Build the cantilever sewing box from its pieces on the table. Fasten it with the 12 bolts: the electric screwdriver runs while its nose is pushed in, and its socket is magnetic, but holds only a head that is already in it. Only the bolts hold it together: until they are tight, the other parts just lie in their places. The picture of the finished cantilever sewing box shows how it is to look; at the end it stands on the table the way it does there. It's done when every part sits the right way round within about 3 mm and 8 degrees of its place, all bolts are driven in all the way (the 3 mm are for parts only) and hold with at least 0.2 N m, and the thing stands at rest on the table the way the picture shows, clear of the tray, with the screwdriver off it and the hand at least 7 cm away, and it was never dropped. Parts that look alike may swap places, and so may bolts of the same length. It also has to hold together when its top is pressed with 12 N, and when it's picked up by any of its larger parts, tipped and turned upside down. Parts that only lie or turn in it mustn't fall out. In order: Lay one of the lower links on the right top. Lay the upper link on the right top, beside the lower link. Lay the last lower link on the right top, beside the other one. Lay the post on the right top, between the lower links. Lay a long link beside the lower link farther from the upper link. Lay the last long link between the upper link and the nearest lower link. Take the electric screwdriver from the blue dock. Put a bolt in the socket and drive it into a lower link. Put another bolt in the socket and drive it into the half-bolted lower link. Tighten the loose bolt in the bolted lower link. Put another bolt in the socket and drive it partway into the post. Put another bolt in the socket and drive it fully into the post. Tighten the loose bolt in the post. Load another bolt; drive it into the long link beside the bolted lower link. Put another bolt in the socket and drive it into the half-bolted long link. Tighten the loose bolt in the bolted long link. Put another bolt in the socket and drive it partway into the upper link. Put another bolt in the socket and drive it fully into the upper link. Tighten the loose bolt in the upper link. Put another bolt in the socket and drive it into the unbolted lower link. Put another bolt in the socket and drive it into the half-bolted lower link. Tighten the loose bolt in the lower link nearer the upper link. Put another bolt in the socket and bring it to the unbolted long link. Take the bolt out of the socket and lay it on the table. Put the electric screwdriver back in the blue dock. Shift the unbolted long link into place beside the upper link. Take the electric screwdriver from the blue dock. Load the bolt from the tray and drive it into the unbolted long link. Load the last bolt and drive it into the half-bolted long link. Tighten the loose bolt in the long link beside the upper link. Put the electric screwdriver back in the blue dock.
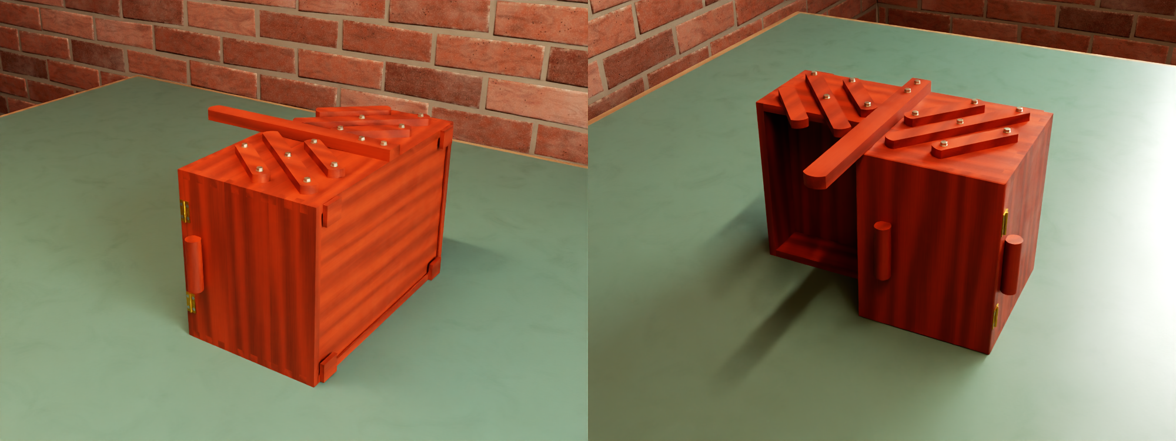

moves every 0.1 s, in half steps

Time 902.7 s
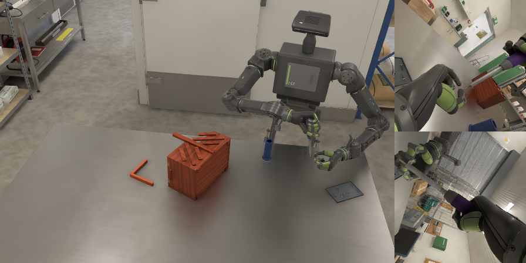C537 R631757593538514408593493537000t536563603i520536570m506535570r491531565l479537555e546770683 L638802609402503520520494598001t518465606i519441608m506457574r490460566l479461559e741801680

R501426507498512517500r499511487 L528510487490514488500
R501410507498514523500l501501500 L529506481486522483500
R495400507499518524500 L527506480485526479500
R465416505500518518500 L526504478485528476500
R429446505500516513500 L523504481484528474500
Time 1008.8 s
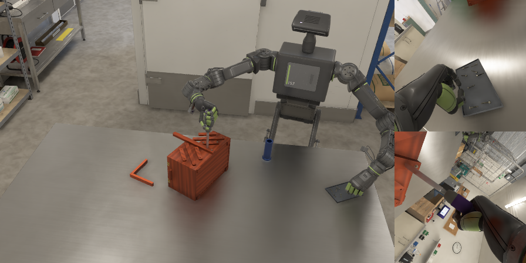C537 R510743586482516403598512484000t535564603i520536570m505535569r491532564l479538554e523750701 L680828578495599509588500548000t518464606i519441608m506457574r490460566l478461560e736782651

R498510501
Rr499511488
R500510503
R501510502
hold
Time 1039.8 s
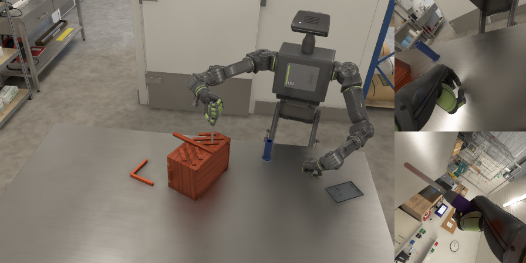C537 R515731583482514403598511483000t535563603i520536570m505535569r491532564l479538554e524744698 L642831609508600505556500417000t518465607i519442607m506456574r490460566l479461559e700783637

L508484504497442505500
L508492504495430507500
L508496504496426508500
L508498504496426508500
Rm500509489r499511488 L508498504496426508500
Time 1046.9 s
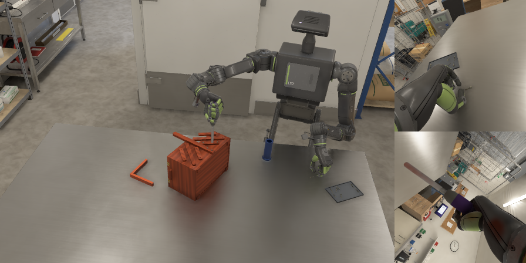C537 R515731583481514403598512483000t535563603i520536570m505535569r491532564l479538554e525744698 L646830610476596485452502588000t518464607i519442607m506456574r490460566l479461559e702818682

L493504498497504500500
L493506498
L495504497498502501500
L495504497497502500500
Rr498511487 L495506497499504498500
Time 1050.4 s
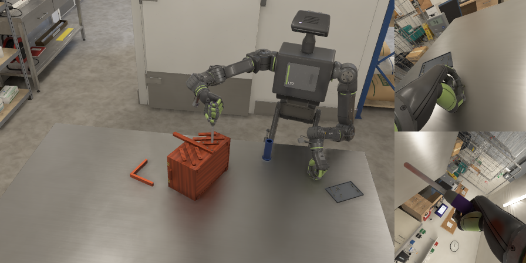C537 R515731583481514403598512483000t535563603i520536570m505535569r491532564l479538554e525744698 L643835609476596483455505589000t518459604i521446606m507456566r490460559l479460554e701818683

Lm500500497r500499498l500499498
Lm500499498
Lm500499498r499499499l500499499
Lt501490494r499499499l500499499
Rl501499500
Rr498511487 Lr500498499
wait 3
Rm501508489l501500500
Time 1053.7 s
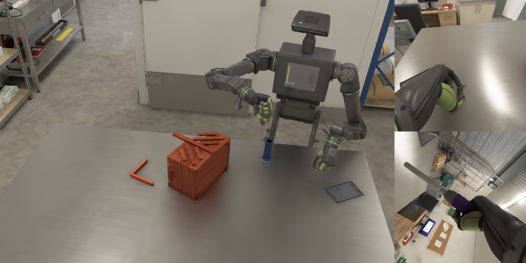C537 R571733588501514401600503502000t535563603i520536570m505535569r491532564l479538555e524750699 L641819609445584502498496600000t518459605i519447607m507455562r490457556l478458551e716814679

R603500511502490496500 L497484500503532529500
R605498511502488496500 L497482500503532532500
R604498513499488496500 L497482500504528536500
R604502513501490494500r498511487 L496484501505520537500
R605500514501490494500 L494486502508512540500
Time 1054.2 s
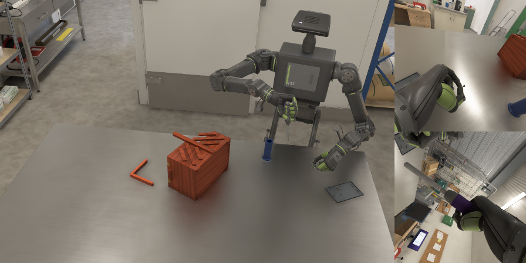C537 R602734590513514402599498513000t535563603i520536570m505535569r491532564l479538555e530747691 L639813609425562524529498596000t518459605i519447607m507455562r490457556l478458551e724811678

R604500516499488496500l501500500 L494488502512506542500t501490494
R598512515501486494500m501509489 L493492504513498541500
R588534513501484492500i501508488 L493494504515490540500
R563560510501480492500 L492494506516488538500
R532584507500478490500 L492494506518486537500
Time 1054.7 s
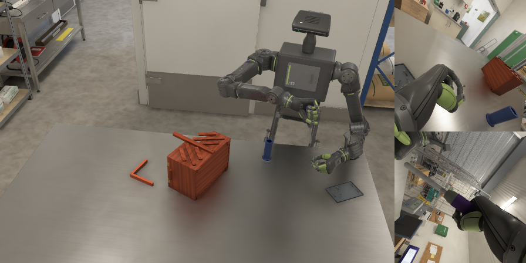C537 R627742593527512405596493527000t535563603i520536570m506535569r491532564l479538555e539753683 L636810609407526527527496596000t518459605i519447607m507455562r490457556l478458551e719816687

R509584505498480491500 L491492505517486536500
R503570503499484493500 L489488506514488530500
R503544503499490496500r499511488 L491484505509492521500
R503524503m500509490 L495482504505496512500
R503508503 L497486503
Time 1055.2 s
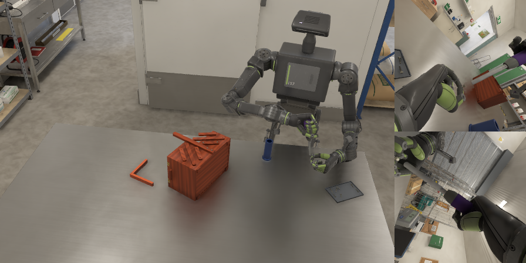C537 R630758593539509409592487538000t535563603i520536570m506535569r491532564l479538555e546775685 L634806610402501519519491598000t518459605i519447607m507455562r490457556l478458551e713819694

R501502502 L497490503
R501502502 L497492503
Rm499508489 L498494501
R500496503501500502500i502508488
hold
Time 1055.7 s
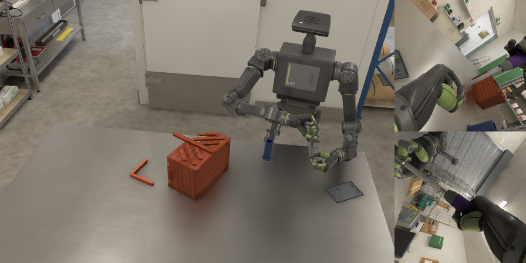C537 R630759593539509409592488538000t535563603i520536570m505535569r491532564l479538555e546775685 L634805610402501519519491598000t518459605i519447607m507455562r490457556l478458551e713819694

hold
hold
hold
Rr500511488
Ri501508488m500509490
Lt501490495
hold
hold
Rr499511488
hold
hold
hold
hold
hold
Rr498511488
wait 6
Rr499511488
hold
Rm501509490
hold
hold
hold
Li503511492
Rm500508489
hold
hold
hold
Rm499509490
hold
hold
hold
hold
hold
Rr500511488
hold
hold
Rr499511488
L500496503497500497500
Rm500508489 L500492503490502490500
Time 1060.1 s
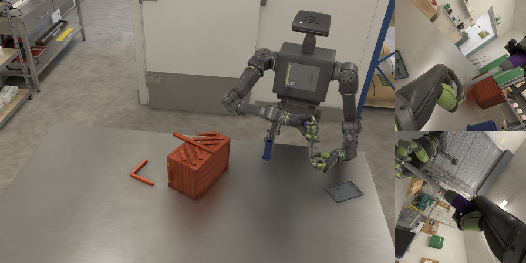C537 R630759593539510409592488538000t535563603i520536570m505535569r491532564l479538555e546775685 L634805610402502519519491598000t518459605i519447607m507455562r490457556l478458551e713819694

L500488503488504489500e504498489
R500498503 L500488503492502494500
hold
L498494501
hold
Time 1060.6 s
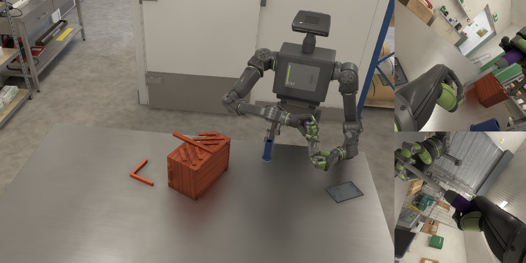C537 R630759593539510409592488538000t535563603i520536570m505535569r491532564l479538554e546775685 L634803610402508521520496598000t518459605i519447607m507455562r490457556l478458551e713819692

L498494504t501491495
L498492504
L497490503
hold
R500500503m501509490r498511488
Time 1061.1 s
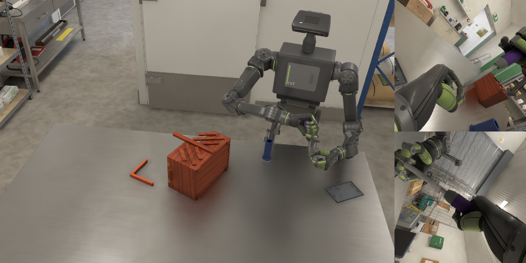C537 R630759593539510409592488538000t535563603i520536570m505535569r491532564l479538554e546775685 L634802610402508520520496598000t518459605i519447607m507455562r490457556l478458551e713819692

hold
hold
hold
Rm500509490r499511488
hold
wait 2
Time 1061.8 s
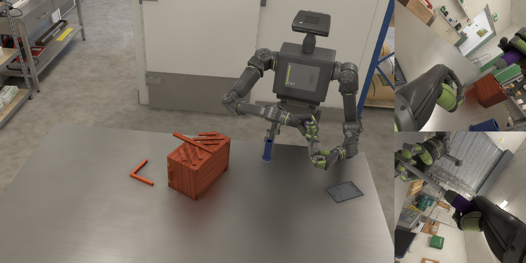C537 R630759593539510409592488538000t535563603i520536570m506535569r491532564l479538554e546775685 L634802610402508520520496598000t517459605i519447607m507455562r490457556l478458551e713819692

hold
hold
hold
Rm499509490l501499500
hold
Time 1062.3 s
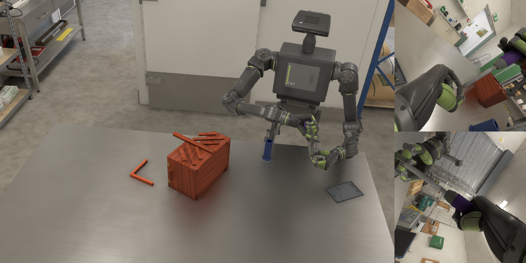C537 R630759593539510409592488538000t535563603i520536570m505535569r491532564l479538554e546775685 L634802610402508520520496598000t517459605i519447607m507455562r490457556l478458551e713819692

hold
hold
Rl501500500
hold
hold
hold
Rm500509490
Rl501501500
Rr500511488
hold
Li503511491
Rm501508489r499511488
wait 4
Rm500509490
hold
hold
Ri501508487
hold
hold
Rm499509490
hold
hold
Rr498511488
hold
hold
Rl501500501
Rr499511488
hold
Rm500508489
hold
hold
Ri502508488
Rm501509490
Lt503491495
hold
hold
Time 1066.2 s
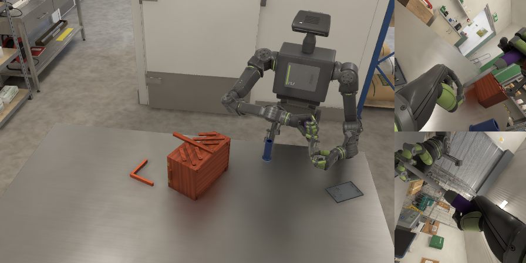C537 R630759593539510409592488538000t535563603i520536570m506535569r491532564l479538555e546775685 L634802610402508520520496598000t518459605i519447607m507455562r490457556l478458551e713819692

Ri501508488r500511488 Lt502491495
L497494503
L497492503
Rr499511488l501499500 L497490503
Rm500509490 L495488504
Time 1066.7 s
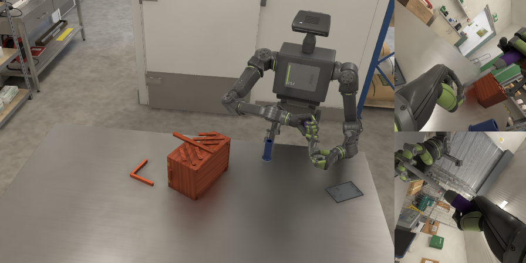C537 R630759593539510409592488538000t535563603i520536569m506535569r491532564l479538555e546775685 L633802610402508520520496598000t518459605i519447607m507455562r490457556l478458551e713819692

L495488504
L495488504
Rm499509490 L497488503
Rl501500500 L497488503
hold
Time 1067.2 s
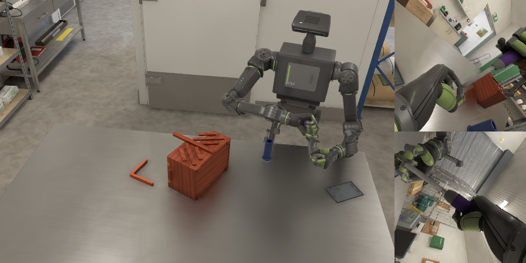C537 R630759593540511409592488538000t535563603i520536569m505535569r491532564l479537555e546774685 L633800610402508521520496598000t518459605i519447607m507455562r490457556l478458551e713818692

hold
Rl500501500
hold
Lt502488493i502509495
Rl501500500 Lt501490494i501508496
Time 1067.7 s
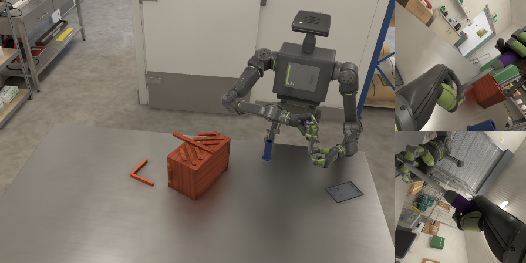C537 R630759593540511409592488538000t535563603i520536569m505535569r491532564l479538555e546774685 L633800610402507520520496598000t518458605i519448605m507455562r490457556l478458551e713818691

L498498501t502490494i502509495
Rm500508489 L500504503t501489494i501510495
L500504503
R500494503500500500500 L498498501500500500500
R500494503503500500500 L498492501t502489493i501511494
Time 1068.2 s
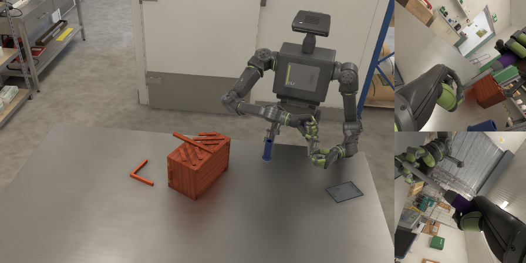C537 R630760593540511409592488538000t535563603i520536569m505535569r491532564l479538555e546774685 L633800610402507520520496598000t517457605i520448607m507455562r490457556l478458551e713819691

Rm501509490r498511488
R500496503 Lt502488493
hold
Rr499511488
Li502511493
Rt498503499
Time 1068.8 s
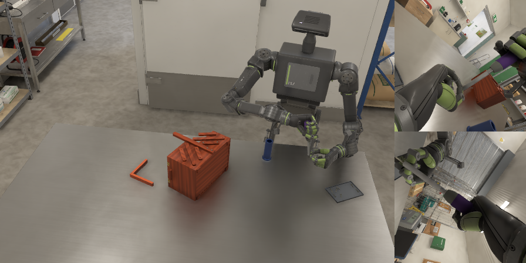C537 R630760593540512409592488538000t535563603i520536569m506535569r491532564l479538555e545774685 L633800610402507520520496598000t517458606i519449607m507455562r490457556l478458551e713818691

hold
Rt498503498m500509489 Lt503487492
Rt499502499
hold
hold
hold
Rm499509490
hold
Rl501499499
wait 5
Rm500508489r500511488
Rl500501500
hold
hold
hold
hold
Rm501509490r499511488
hold
Ri502508489
hold
hold
hold
Rm500509490l501499501
Ri501508489
hold
Rm499508489r498511487
hold
hold
Rl501501500
hold
hold
hold
Rr499511487
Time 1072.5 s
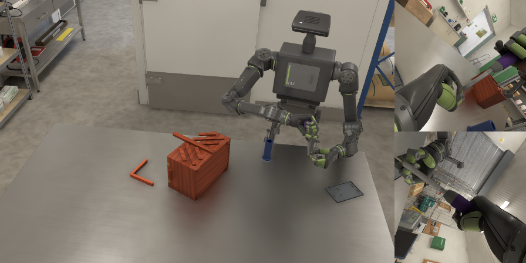C537 R630760593540512409592488538000t535563603i520536570m505535569r491532564l479538555e545774685 L633800610402507520520496598000t517458606i519448607m507455562r490457556l478458551e713818691

hold
Rl500500499
Rm500509490
hold
hold
hold
Rr500511487
Rl501500500
Ri501508488m501509490
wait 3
Rt499503498
hold
Rt499504498
Rt498504498m500508489r499511488
hold
Rt498504497l501501501
Rt498505497m499509490
hold
Rt499503499r498511487
Rt500501499
hold
hold
Rt499502499l501500500
Rt499503499m500508489
Rr499511487
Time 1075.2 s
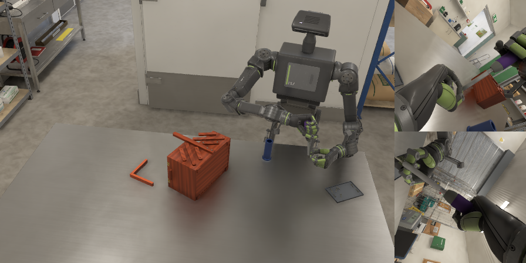C537 R630760593540512409592488538000t535564603i520536570m505535569r490532564l479538554e545774685 L633800610402507520520496598000t517458606i519448607m507455562r490457556l478458551e713818691

Rt498503499
Rt498504498
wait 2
Rt498505497i502508488m501508489
Rr500511487
Rt499504498 L500498503
Rt499502499 Lt503489492i502510493m500500501
Lt502495496i501504497m500502503r500502504l501501503
Rt499502499l501500500 Lt501503499i499496499m500501506r500504505l501503505
Rr499511487 Lt501507501i499493501m500502508r500502509l501502507
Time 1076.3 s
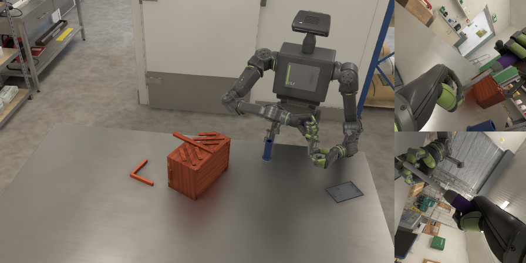C537 R630760593540512409592488538000t535563603i520536569m506535569r491532564l479538554e545774685 L633800610402507520520496598000t517459605i519447606m507457567r490460560l479460554e713818691

Rm500509490 Lm500500505r500501506
Lt500505501r500499504l500500504
Lt500503500m500500502r500500502
Rm499509490 Lt500503501m500500502
Lt500501500m500499504
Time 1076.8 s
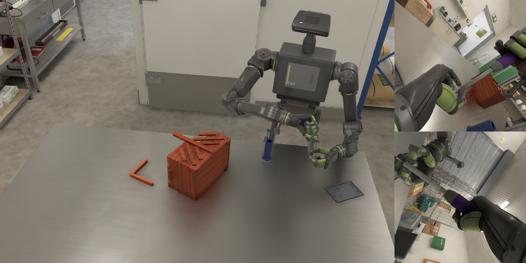C537 R630760593540512409592488538000t535563603i520536570m505535569r491532564l479538554e546774685 L633800610402507520520496598001t518466606i519442608m507457572r490460566l479461559e713818691

L501496502m500500502
Rr498511487 Lt500499500m500499502
hold
Ri501508488l501500501
L504498502
L508498501
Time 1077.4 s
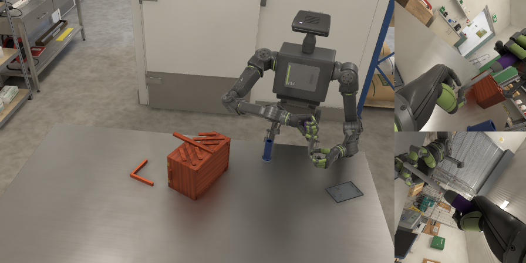C537 R630759593540512409592488538000t535563603i520536570m505535569r490532564l479538554e546774685 L633799610402507520520496598001t518465606i519442608m507456574r490460566l479461560e713818691

L513498500
R500490503501500502500 L517498499
R501476504499502506500m500508489 L523502499
R502454506499504511500 L527506496497504497500
R505434509500506516500r499511488 L534510490495512491500
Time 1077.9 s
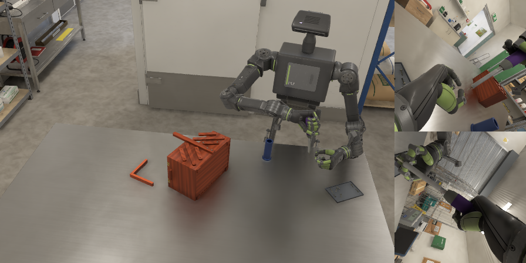C537 R630753594537513408593494536000t535563603i520536570m505535569r490532564l479538554e544768683 L639801609403509523522497597001t518465606i519442608m507456575r490460566l479461560e716817691

R505416509498508520500 L538510487490518485500
R503404510498508523500 L538508484488522482500
R483406514498508523500 L537506482485526479500
R447430518500508516500 L534504482485526479500
R416460518500508510500 L531504485485526479500
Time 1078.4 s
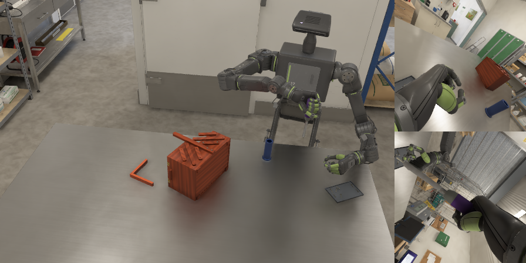C537 R624733596527517405595510529000t535563603i520536570m505535569r491532564l479538555e538742683 L650804604413529541543503590001t518465606i519442608m507456575r490460566l479461560e724811678

R398484514501508504500m501509490 L530506486487526477500
R395496514501506502500 L531506485485526476500
R398500514500504500500r500511488 L533508483484526477500
R401498515500504500500 L536508483483526480500
R398498514501506502500 L534508485483526480500
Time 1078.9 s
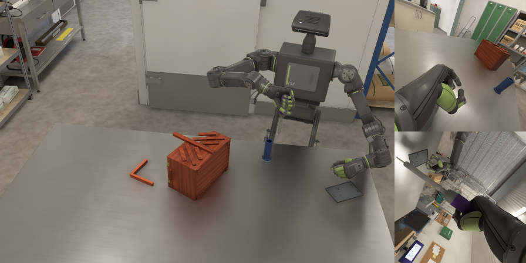C537 R595732600522517404596512524000t535563603i520536570m506535569r491532564l479538555e526746696 L660808600433552554565504576001t518465606i519442608m507456575r490460566l479461560e728801664

R395498514503506500500 L533508483482526478500
R396500513502506499500m500508489 L531508485481526480500
R396500513500506500500 L534508485479524481500
R395500514r499511487 L535510486479524481500
R398498514501504502500 L535510486478524482500
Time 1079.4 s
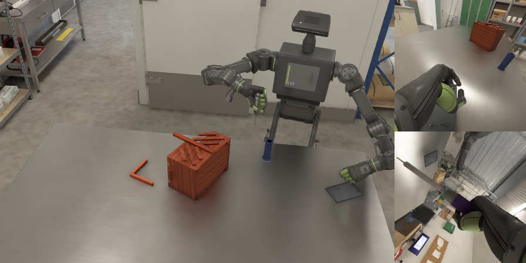C537 R570733603518517403597512520000t535563603i520536569m506535569r491532564l479538555e519750708 L669811596455570556580504560001t518465606i519442608m507456575r490460566l479461560e728793654

R398498514501506502500m499509490 L535512486476524484500
R396500516502508499500 L534514488476524486500
R395500517502506499500r498511488 L534514488476524486500
R398498514501506502500 L534514488474522485500
R398498512501506502500 L535514486473522486500
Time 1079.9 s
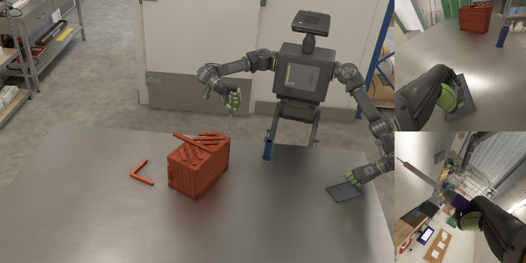C537 R538733607512517402598512514000t535563603i520536569m505535569r491532564l479538555e516751716 L680817591479588543592503538001t518465606i519442608m507456575r490460566l479461560e728787649

R398498512500506500500 L535518486474524488500
R398500512500506500500 L534522488474524488500
R414504512 L528530490478518489500
R444512507503504500500 L519534495486510493500
R474518503 L510534500495506497500
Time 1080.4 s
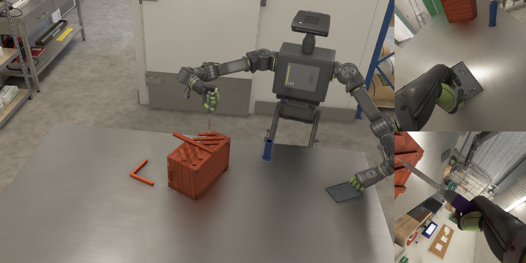C537 R517735610509517402599511511000t535563603i520536569m505535569r491532564l479538555e516749715 L687824587493595529597500523001t518465606i519442608m507456575r490460566l479461560e729785648

R494516502501502502500r499511488 L504526502
R500508503 L501514502
L500506503
R503498503 L500500503
Rm500508489
hold
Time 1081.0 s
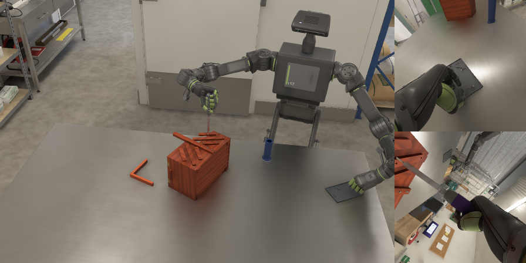C537 R516738610508517402599512510000t535563603i520536569m505535569r491532564l479538555e516750716 L688828587494596529598500522001t518465606i519442608m507456575r490460566l479461560e728786648

hold
hold
hold
Rm501509490l501500500
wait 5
Rm500508490
hold
hold
hold
hold
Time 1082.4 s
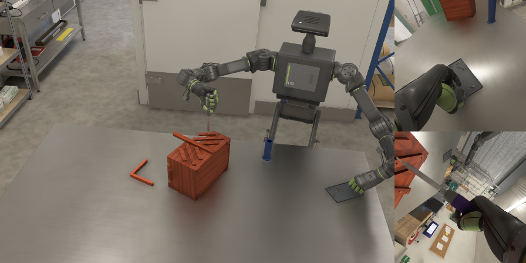C537 R516738610508517402599512510000t535563603i520536569m506535569r491532564l479538554e516750716 L688828587494596529598500522001t518465606i519442608m507456575r490460566l479461560e728786648

Rm499509490l500501500
hold
Rr500511488
Rl501500500
hold
Rr499511488
hold
hold
Rm500508490l501499500
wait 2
R502498499
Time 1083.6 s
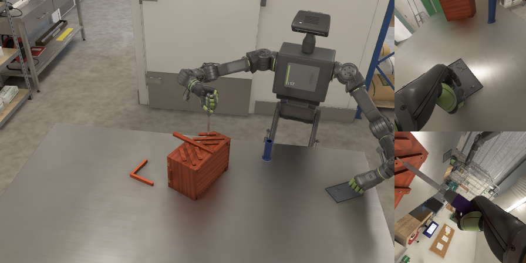C537 R516738609508517402599512510000t535563603i520536569m505535569r491532564l479538554e516750716 L688828587494596529598500522001t518465606i519442608m507456575r490460566l479461560e728786648

R503500495
R505500491
R504500489
R504500492
R504500492m501508490r498511488
